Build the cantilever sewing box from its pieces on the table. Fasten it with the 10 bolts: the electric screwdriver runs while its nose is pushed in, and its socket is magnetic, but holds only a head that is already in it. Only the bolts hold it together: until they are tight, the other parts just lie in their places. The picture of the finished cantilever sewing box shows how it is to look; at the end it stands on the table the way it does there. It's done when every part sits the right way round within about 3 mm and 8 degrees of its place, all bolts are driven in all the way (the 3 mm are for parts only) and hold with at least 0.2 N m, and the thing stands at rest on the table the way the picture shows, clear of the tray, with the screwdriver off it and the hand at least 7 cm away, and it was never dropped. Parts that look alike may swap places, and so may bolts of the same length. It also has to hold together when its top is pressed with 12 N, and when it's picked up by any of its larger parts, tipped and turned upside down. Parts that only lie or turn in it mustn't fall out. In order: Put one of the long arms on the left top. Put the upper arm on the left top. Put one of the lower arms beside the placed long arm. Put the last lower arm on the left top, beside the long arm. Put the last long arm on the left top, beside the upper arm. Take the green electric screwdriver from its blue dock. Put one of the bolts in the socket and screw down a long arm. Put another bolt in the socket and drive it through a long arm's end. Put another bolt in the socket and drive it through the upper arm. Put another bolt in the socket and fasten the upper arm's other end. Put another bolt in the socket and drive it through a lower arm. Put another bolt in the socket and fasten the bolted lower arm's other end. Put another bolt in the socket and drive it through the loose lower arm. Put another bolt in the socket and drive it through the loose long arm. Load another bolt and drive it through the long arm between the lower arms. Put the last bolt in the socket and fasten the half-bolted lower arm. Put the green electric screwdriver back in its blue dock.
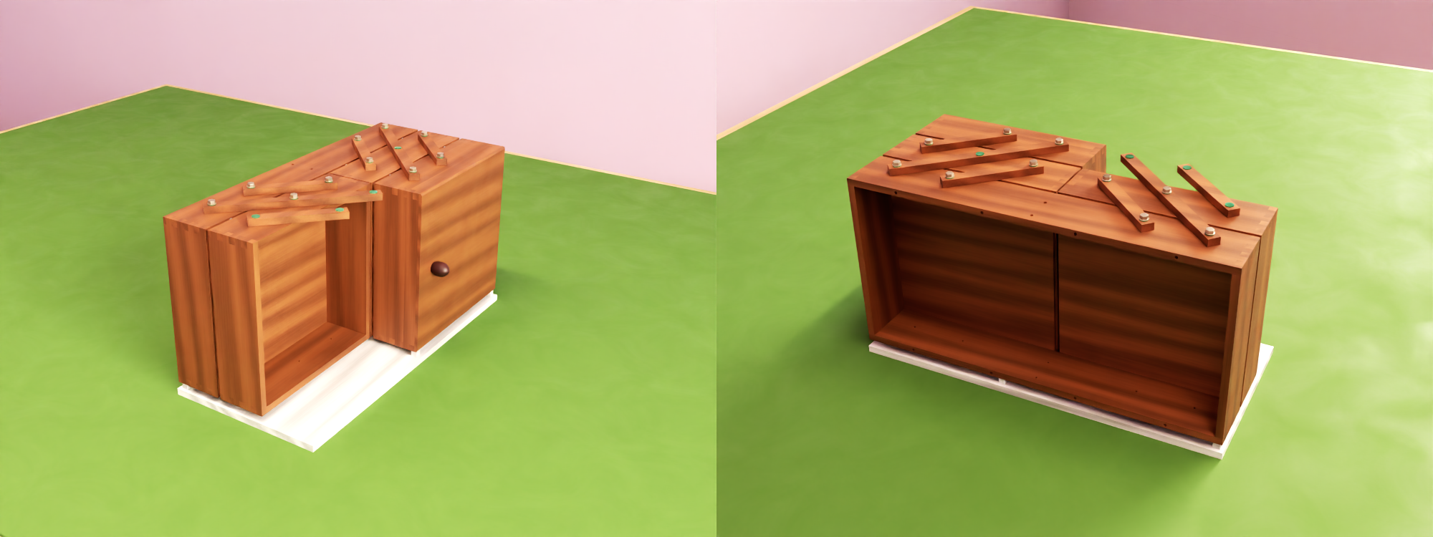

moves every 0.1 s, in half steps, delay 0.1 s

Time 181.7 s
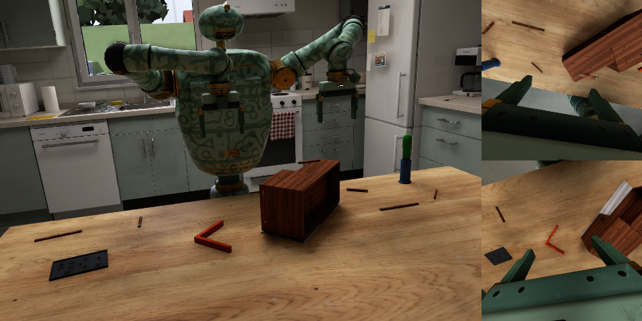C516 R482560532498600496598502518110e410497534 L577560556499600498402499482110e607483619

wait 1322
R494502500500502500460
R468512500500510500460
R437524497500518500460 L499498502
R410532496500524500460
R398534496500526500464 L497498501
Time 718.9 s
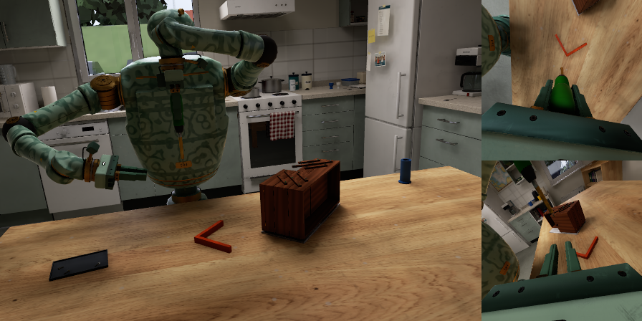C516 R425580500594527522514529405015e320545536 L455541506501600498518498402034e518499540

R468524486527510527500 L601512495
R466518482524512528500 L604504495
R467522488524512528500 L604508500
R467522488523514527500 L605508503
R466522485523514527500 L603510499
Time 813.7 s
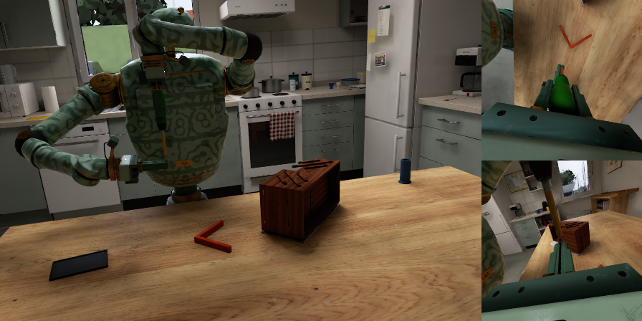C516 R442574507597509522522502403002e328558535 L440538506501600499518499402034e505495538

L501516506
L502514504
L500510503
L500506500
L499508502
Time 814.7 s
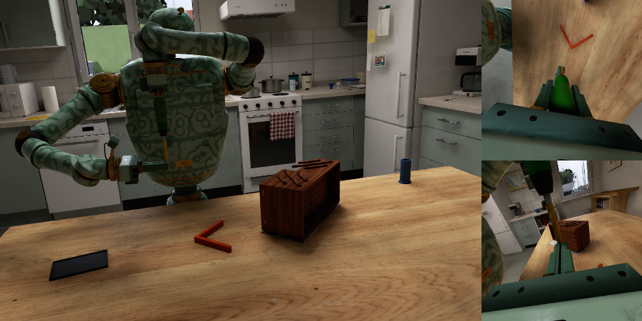C516 R441575507597509522522502403001e328557535 L441543507501600499518499402034e506498537

hold
L502498501
hold
hold
L499500502
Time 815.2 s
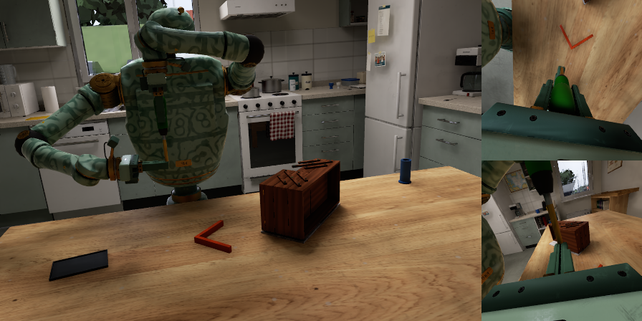C516 R442574507597509522522502403001e328557535 L441542507501600499518499402034e506498537

hold
hold
hold
hold
hold
hold
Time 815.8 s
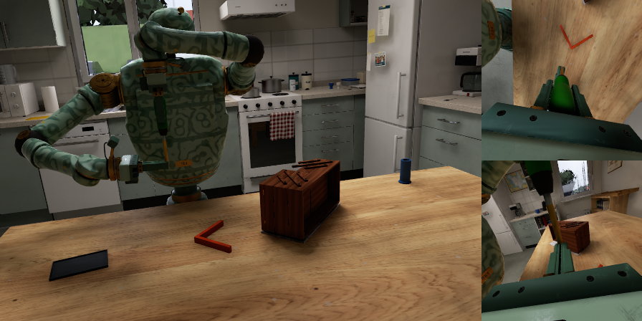C516 R442574507597509522522502403001e328558535 L441542507501600499518499402034e506498537

hold
hold
hold
hold
hold
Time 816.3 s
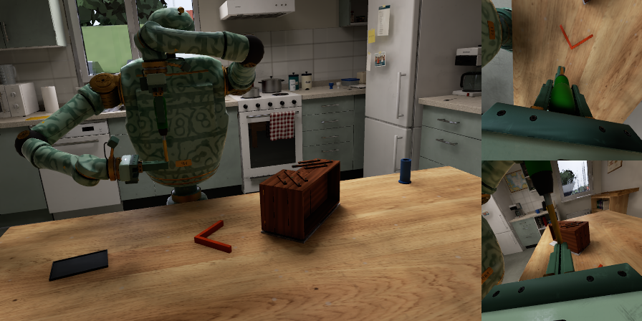C516 R441574507597509522522502403001e328558535 L441542507501600499518499402034e506498537

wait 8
R502498501500500500514
R502498501500500500509
hold
hold
R493498500
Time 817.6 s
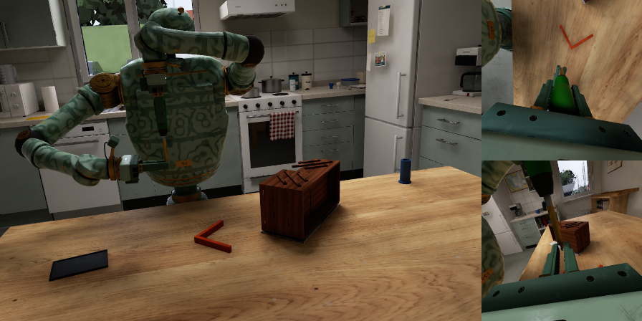C516 R442574507597509522522502403010e328558535 L441542507501600499518499402034e506498537

R474498495
R450496490500500500530 L503494502
R425492487 L510486503
R410486483 L525482506
R401480482498500499500 L553490512e550502510
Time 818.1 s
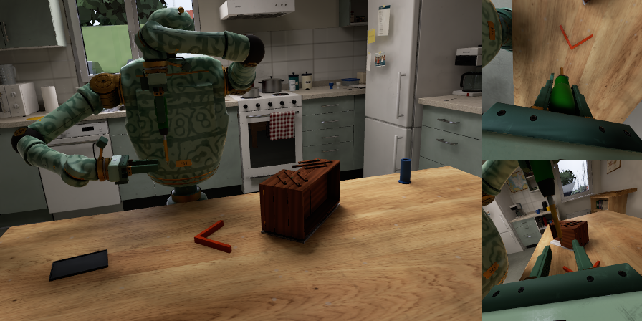C516 R432573505597509522522503403040e323555538 L441542507501600499518499402034e507497538

R407478481e460460527 L577502517
R425482484 L594508517
R446486490 L601508515
R471494496 L601510515
L598512515
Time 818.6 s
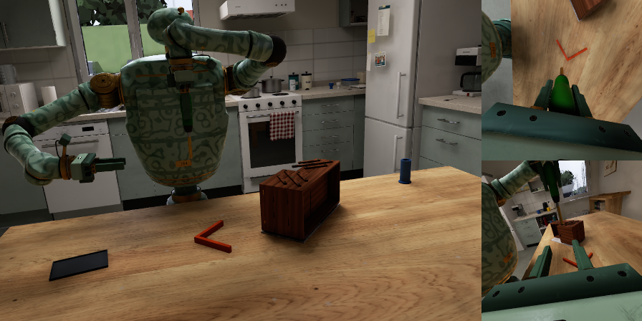C516 R411569500597509522522502402040e314547545 L461542510500600498518498402034e525499543

L597512517
L599512518
L601510518
L600510517
L600510517
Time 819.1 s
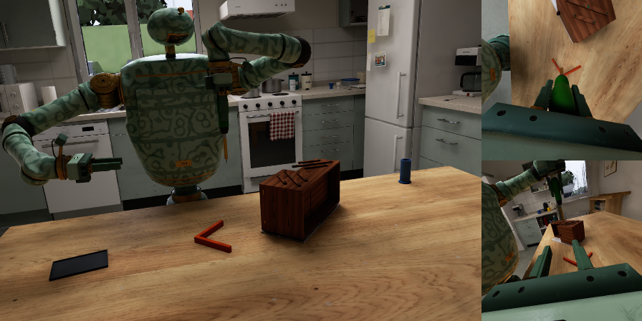C516 R410569500597508522522502402040e314546545 L487545514501600498518498402034e546502555

L600508517
L601506518
L600508519
L593518516
L578526513
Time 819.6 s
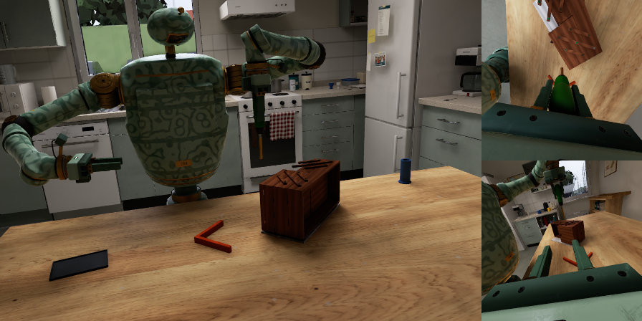C516 R410569500597508522522502402040e314546545 L513548518500600499518498402034e560504572

L545536506
L518536503
L502522501
L500506500
hold
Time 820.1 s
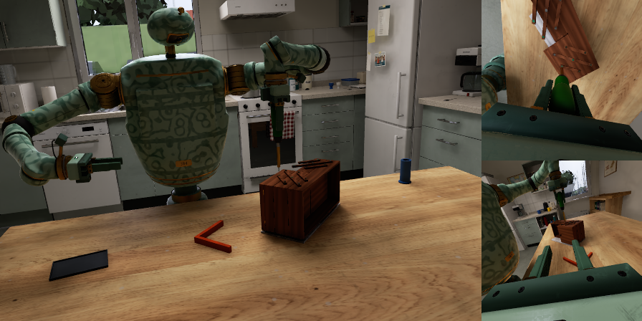C516 R410569500597508522522502402040e314546545 L523556520501600499518499402034e565509579

hold
hold
L499496502
hold
hold
hold
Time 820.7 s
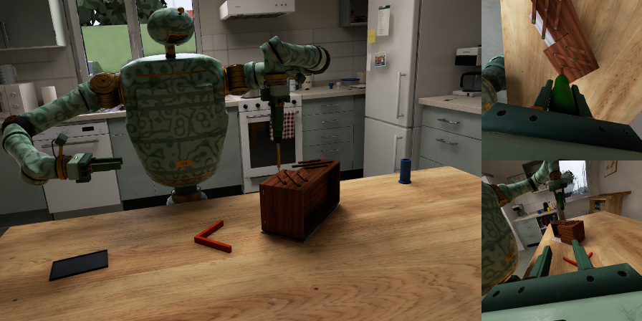C516 R410569500597508522522502402040e314546545 L523556520501600499518499402034e565509579

hold
hold
hold
hold
hold
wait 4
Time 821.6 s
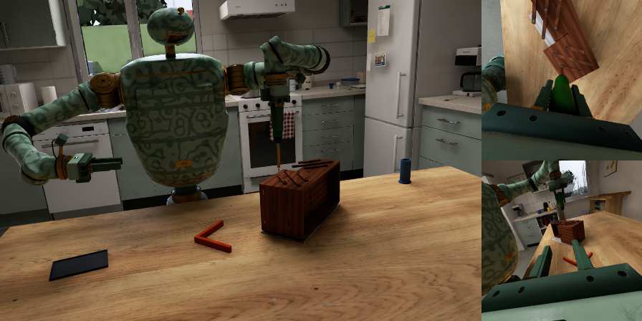C516 R410569500597508522522502402040e314546545 L523556520501600499518499402034e565509579

hold
hold
hold
hold
hold
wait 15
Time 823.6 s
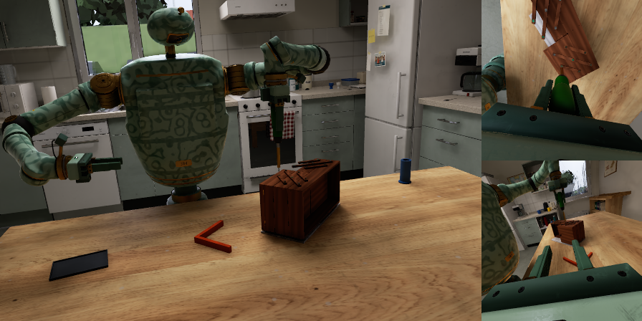C516 R410569500597508522522502402040e314546545 L523556520501600499518499402034e565509579

hold
hold
L499502502
L499508502
L500510500
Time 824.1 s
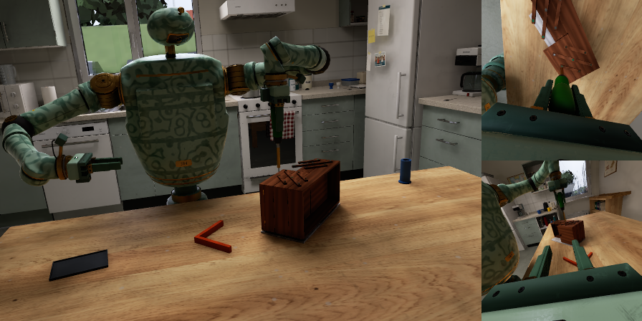C516 R410569500597508522522502402040e314546545 L523557520501600499518499402034e565509579

L500508500
L499504502
L499502502
L499502502
hold
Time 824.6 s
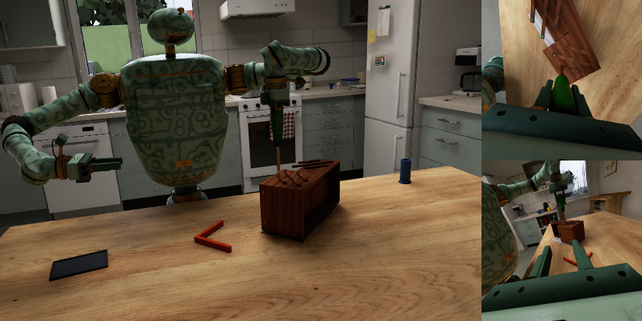C516 R410569500597508522522502402040e314546545 L523559520501600499518499402034e565510579

hold
L500498503
L499500502
L500502500
L500502500
hold
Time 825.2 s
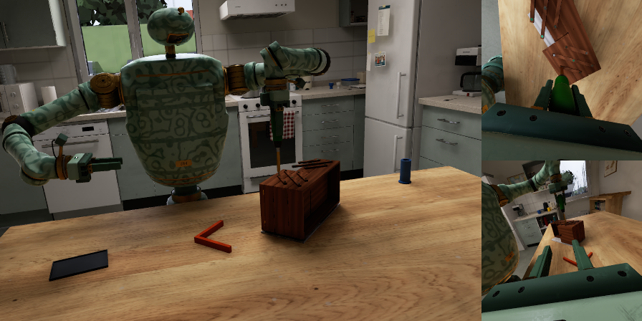C516 R410569500597508522522502402040e314546545 L523560520501600499518498402034e565511579

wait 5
L499498502
L499500502
L499504502
L499508502
L499508502
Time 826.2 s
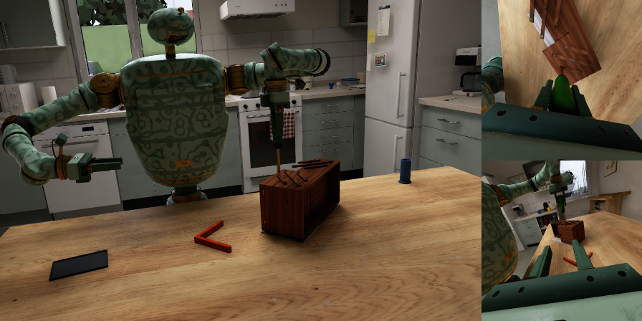C516 R410569500597508522522502402040e314546545 L523561520501600499518499402034e565511579

L500508500
L500510500
L500510500
hold
hold
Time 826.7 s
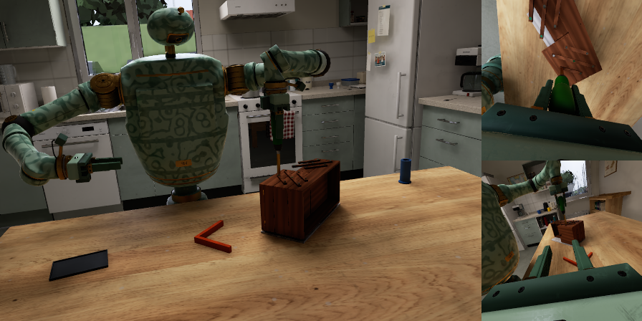C516 R410569500597508522522502402040e314546545 L523562520501600499518498402034e565512579

hold
hold
hold
hold
L502508501
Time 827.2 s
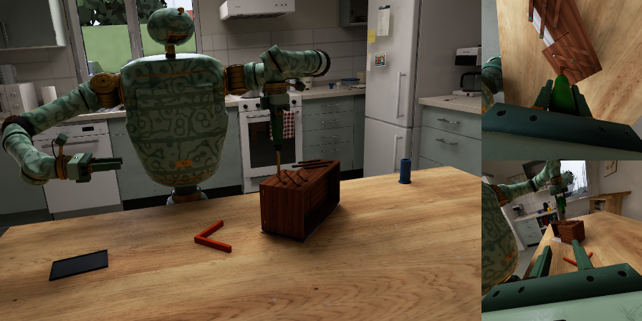C516 R410569500597508522522502402040e314546545 L523562520501600499518498402034e565512579

hold
hold
hold
hold
hold
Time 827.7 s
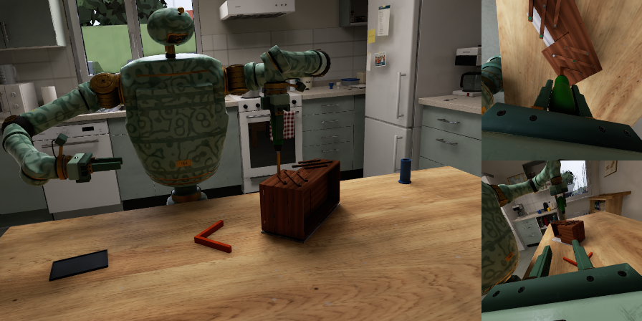C516 R410569500597508522522502402040e314546545 L523563520501600499518498402034e565512579

hold
hold
L499508502
hold
hold
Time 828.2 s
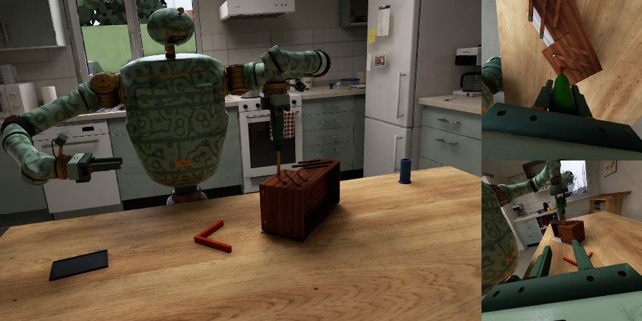C516 R410569500597508522522502402040e314546545 L523563520501600498518498402034e565512579

hold
hold
hold
L500508500
hold
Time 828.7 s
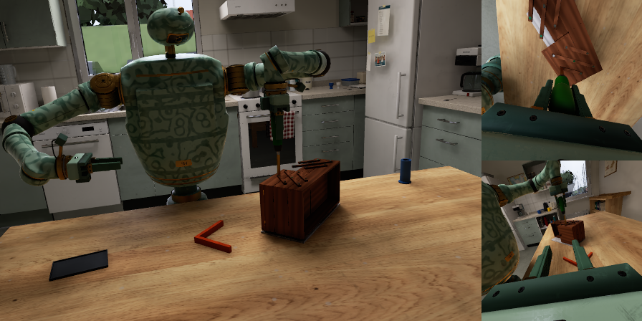C516 R410569500597508522522502402040e314546545 L523563520501600498518498402034e565512579

hold
hold
hold
hold
hold
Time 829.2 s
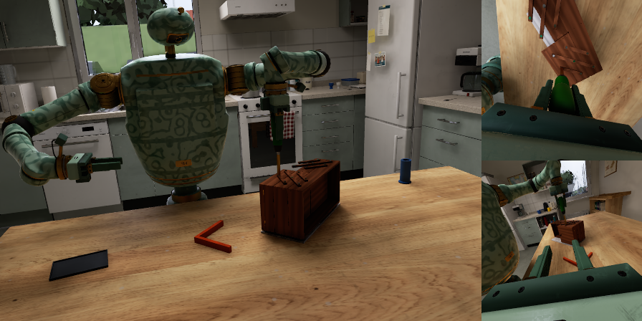C516 R410569500597508522522502402040e314546545 L523563520501600499518498402034e565512579

hold
hold
hold
L500508500
hold
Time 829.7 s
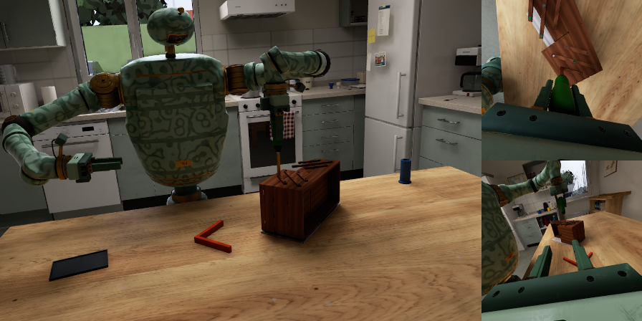C516 R410569500597508522522502402040e314546545 L523563520501600499518498402034e565512579

hold
hold
hold
hold
hold
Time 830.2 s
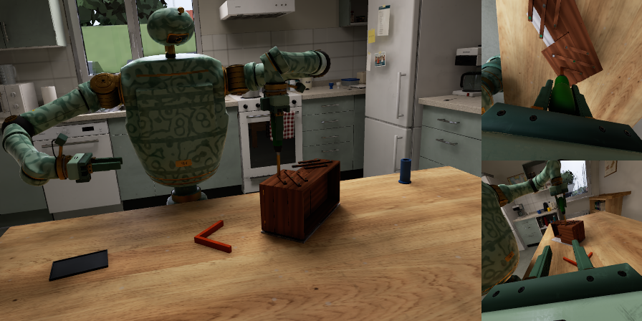C516 R410569500597508522522502402040e314546545 L523563520501600499518499402034e565512579

hold
hold
hold
hold
hold
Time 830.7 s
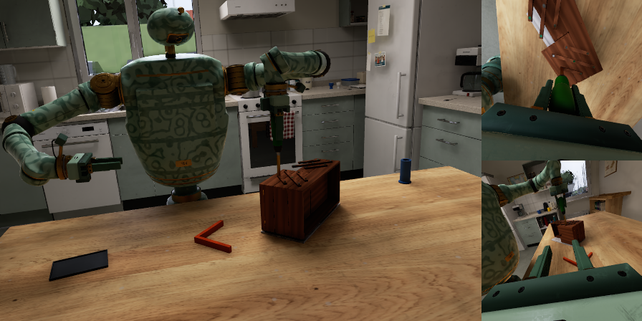C516 R410569500597508522522502402040e314546545 L523563520501600499518499402034e565512579

hold
hold
hold
hold
hold
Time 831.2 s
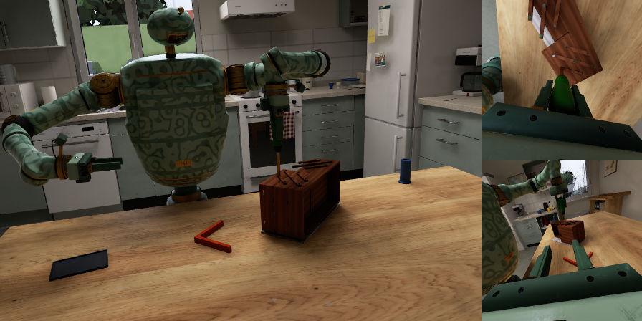C516 R410569500597508522522502402040e314546545 L523563520501600499518499402034e565512579

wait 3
L502502501
L502490501
L502476501
L500458500
L499444502
L498444503
